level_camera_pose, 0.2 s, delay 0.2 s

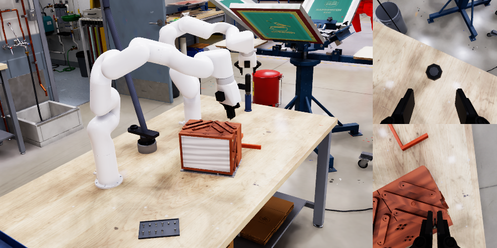R 150 624 1572, 14 98 11, 67 -1 -74, 6. L 322 637 2252, 9 87 49, 98 0 -18, 62. Camera 907, -3 39 92, 100 7 0
R538656643514598511567499426006 L580659813509587549598500482062

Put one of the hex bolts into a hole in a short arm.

R541662648511599507563498423000
